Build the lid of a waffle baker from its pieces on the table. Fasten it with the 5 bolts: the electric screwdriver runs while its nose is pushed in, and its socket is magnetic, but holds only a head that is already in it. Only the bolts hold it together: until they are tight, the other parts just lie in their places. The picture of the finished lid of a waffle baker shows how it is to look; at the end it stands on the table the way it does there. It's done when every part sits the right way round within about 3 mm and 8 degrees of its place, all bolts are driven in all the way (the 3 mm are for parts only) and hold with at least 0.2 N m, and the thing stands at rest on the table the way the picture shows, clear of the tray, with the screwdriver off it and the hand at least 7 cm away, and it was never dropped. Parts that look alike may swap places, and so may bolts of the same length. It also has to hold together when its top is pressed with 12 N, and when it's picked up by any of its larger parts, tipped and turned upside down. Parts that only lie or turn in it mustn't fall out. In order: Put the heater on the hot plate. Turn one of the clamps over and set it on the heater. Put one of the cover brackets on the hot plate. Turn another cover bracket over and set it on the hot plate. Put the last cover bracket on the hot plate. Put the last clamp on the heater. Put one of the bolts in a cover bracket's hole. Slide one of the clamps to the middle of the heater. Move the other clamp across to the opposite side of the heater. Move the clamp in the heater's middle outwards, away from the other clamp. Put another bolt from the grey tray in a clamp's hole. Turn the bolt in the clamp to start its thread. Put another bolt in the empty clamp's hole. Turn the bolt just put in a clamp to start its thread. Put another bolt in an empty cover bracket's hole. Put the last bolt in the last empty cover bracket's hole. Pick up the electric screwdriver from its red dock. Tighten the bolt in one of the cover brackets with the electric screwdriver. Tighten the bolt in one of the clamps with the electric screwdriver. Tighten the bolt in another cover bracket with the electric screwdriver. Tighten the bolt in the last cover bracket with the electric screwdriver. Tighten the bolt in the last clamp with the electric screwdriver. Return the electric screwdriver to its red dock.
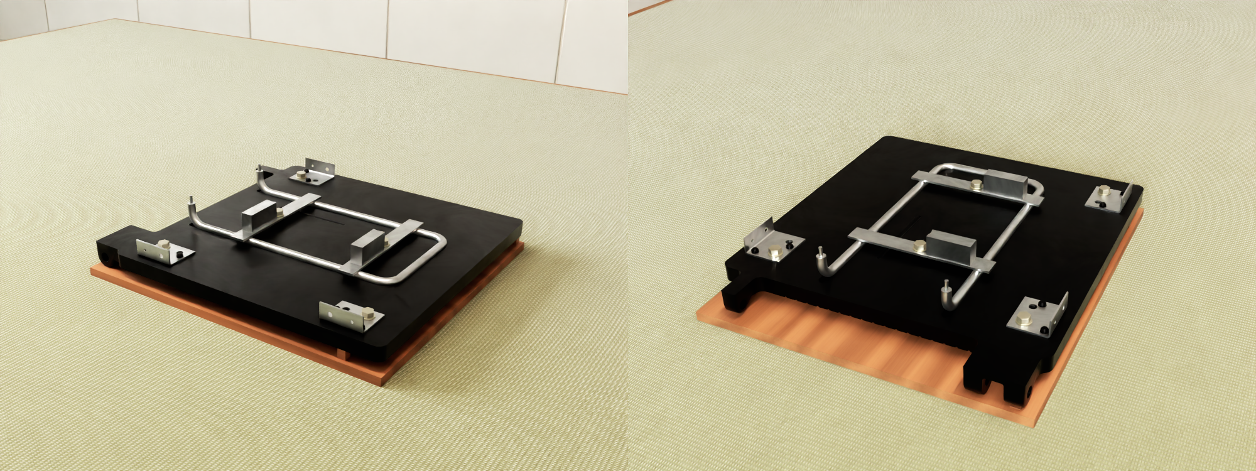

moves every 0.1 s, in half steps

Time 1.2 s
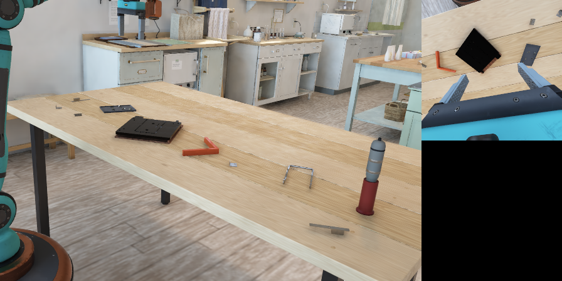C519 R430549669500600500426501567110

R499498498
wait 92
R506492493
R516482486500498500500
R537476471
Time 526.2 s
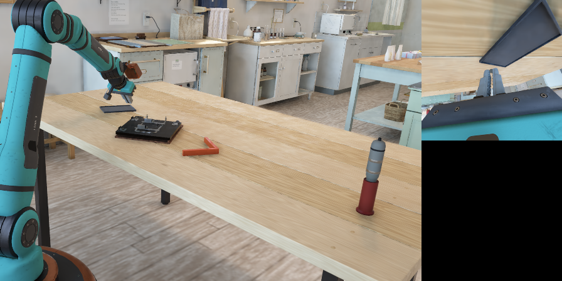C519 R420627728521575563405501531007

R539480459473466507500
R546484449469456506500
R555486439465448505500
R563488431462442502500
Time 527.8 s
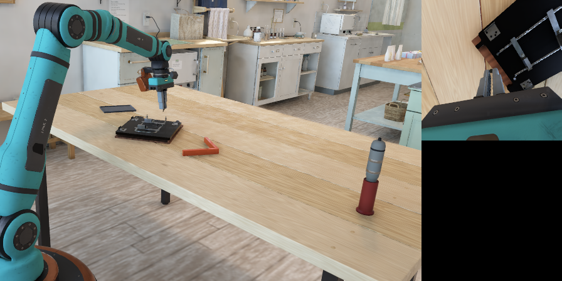C519 R463621683513599493451500413006

R563500431486444463500
R551514444488452463500
R539526459492462469500
R524530475494476476500
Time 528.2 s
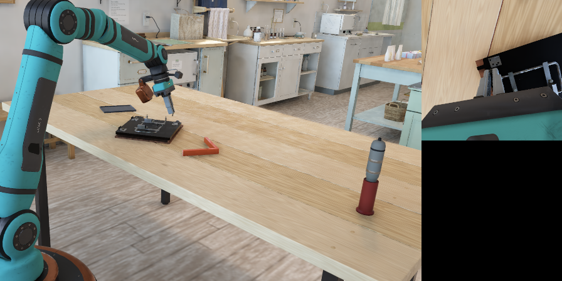C519 R472624673535593492479500402006

R514526487499486483500
hold
R503506497
hold
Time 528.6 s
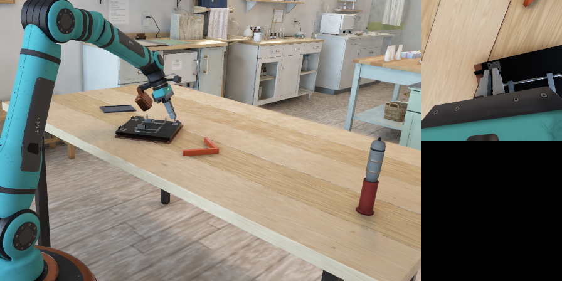C519 R474627671542590494485500401006

hold
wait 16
R499500498
R499504498
R501506498
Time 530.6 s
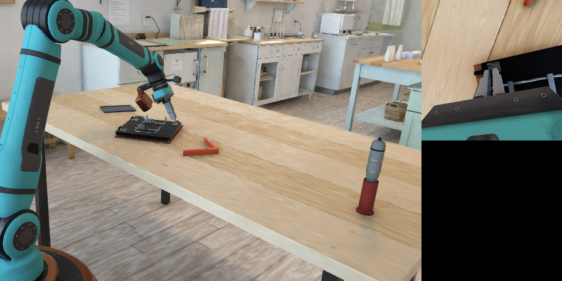C519 R474628671542590494485500401006

R501506498
R501504498
R501502498
R501502498
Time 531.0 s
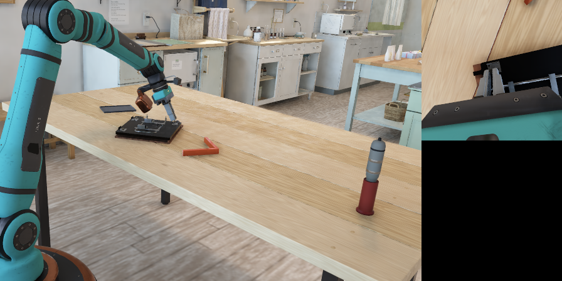C519 R474629671542590494485500401006

R501502498
R501504498
hold
R501502498
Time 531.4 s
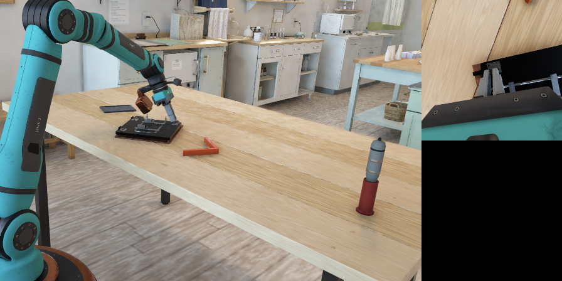C519 R474630671542590494485500401006

R499502498
hold
R499502498
hold
